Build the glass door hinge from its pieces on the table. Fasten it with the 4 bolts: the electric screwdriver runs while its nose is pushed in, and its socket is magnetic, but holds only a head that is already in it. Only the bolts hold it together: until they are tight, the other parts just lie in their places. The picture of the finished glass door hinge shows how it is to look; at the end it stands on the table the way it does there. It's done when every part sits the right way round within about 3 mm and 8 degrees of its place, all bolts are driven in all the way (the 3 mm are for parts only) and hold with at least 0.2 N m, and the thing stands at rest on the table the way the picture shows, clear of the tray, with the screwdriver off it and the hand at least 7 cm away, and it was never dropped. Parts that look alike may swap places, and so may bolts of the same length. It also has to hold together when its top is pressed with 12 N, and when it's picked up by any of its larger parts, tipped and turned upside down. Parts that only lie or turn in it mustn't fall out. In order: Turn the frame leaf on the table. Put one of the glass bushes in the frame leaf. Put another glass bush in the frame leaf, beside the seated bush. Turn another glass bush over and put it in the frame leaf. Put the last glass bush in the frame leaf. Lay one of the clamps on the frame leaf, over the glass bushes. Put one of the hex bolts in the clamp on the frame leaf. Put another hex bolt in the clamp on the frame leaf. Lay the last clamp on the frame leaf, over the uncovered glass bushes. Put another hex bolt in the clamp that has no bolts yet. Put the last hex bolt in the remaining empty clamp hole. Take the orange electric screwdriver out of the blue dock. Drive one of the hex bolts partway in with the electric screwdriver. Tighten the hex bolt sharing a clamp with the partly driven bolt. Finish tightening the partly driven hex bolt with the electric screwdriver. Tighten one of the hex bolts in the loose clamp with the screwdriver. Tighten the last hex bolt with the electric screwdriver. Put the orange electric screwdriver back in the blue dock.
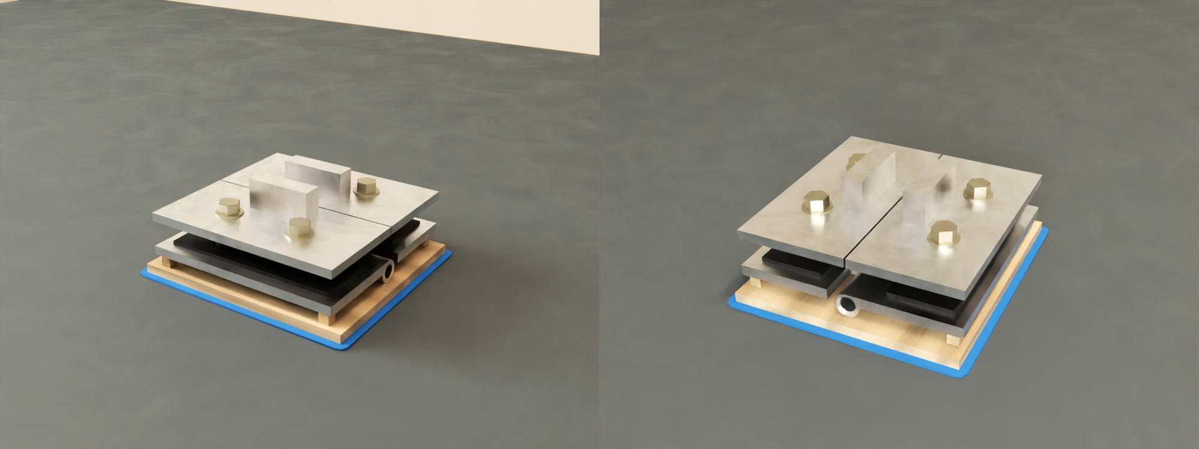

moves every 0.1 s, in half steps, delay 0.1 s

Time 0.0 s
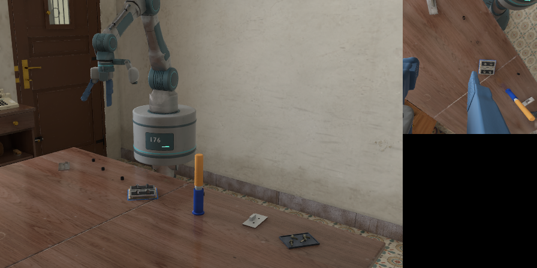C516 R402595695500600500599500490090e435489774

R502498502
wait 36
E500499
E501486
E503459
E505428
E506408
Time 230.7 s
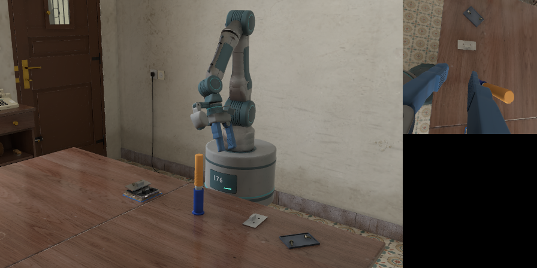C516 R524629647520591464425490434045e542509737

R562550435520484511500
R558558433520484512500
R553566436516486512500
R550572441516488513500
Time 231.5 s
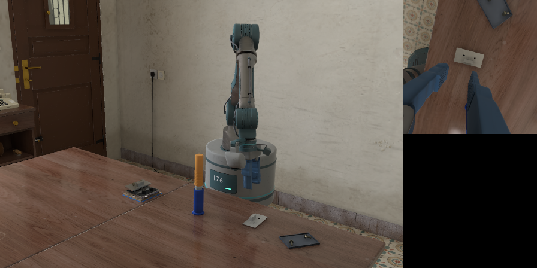C516 R546660620505600494443498418045e544526687

R510578479508494509500
R503556491503496505500
R501534497501498502500
R499514503
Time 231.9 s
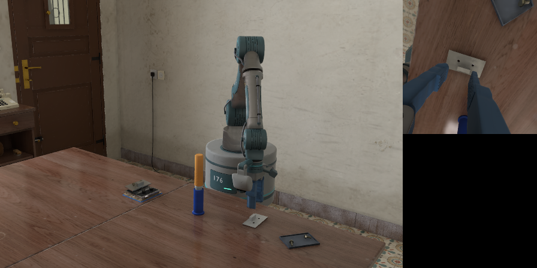C516 R548673616500600498446499416045e546533677

hold
hold
hold
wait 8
R499506503
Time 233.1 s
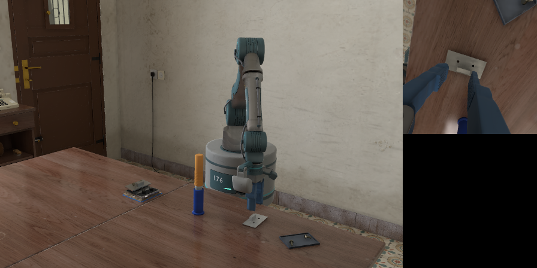C516 R548674616501600499446499416045e546535675

R497518502
R496528500500502500500
R496532500
R497528502
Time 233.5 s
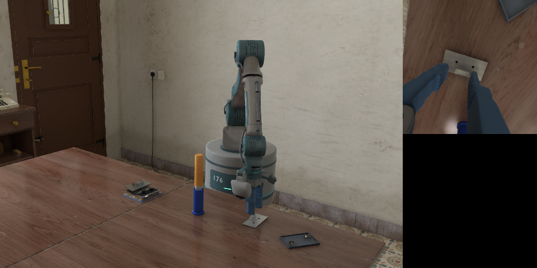C516 R547679616501600499445499417045e546537673

R498520504
R499516503
R498514501
R498510501
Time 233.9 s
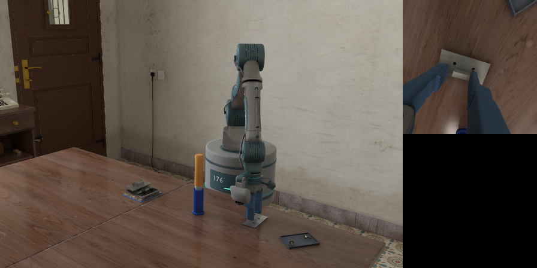C516 R547684616501600499445499417045e546540670

hold
hold
R499496503500500500460
R499498503500500500460
R498498501500500500460
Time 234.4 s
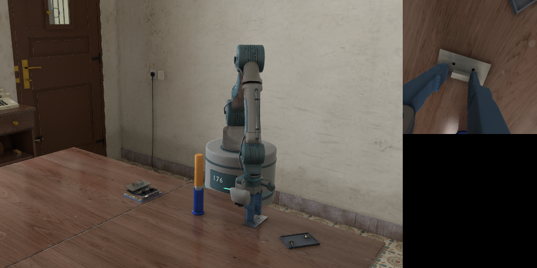C516 R547685616501600499445499417045e546541669

R500498500498500501466
hold
hold
hold
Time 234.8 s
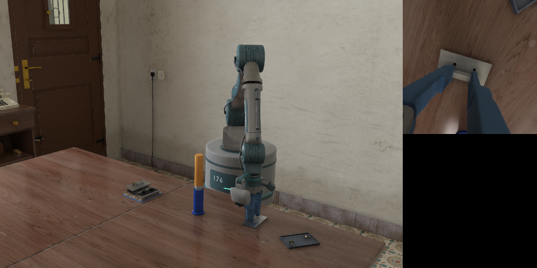C516 R547685616500600499445499416034e546541669

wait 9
R498496501
R499482503
R498466501
R485454495
R468450488
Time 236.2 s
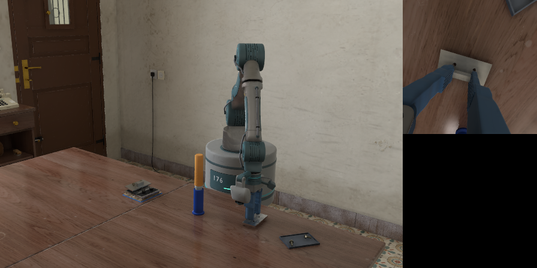C516 R547682616500600498445499417034e546539671

R439454476503502501500
R416462467
R403472466501502502500
R402478472499502503500
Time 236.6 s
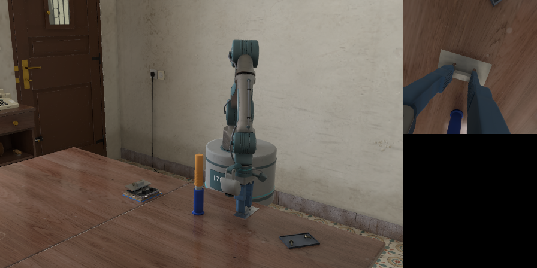C516 R535673611500600500444500417034e540537673

R403480481501504504500
R402480487
R396480494502502503500
R391482500502502503500
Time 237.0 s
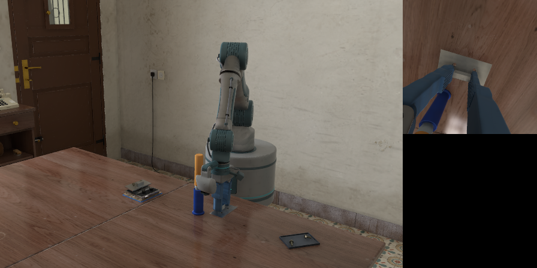C516 R514670606498600501443500418034e530539672

R393484511501502504500
R397482521501502504500
R400480529502504503500
R404482534502504503500
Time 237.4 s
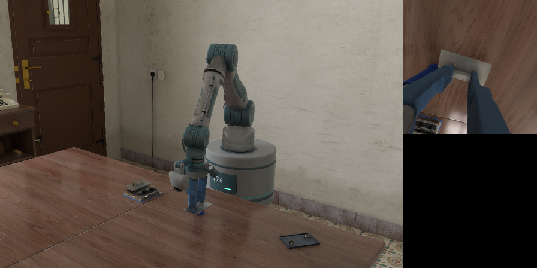C516 R491667607496600502442499419034e519541674

R407486546
R410486557501502504500
R417488566502502503500
R424492572502502503500
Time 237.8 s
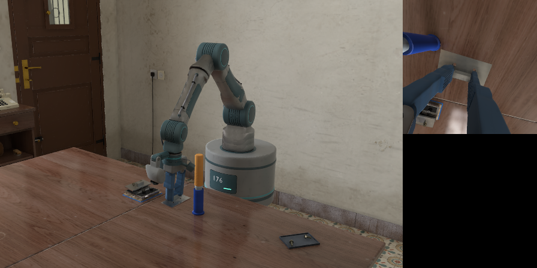C516 R471664616494600503440499420034e510540679

R429494579502502503500
R437494586502504503500
R448496590502504503500
R456496593502502503500
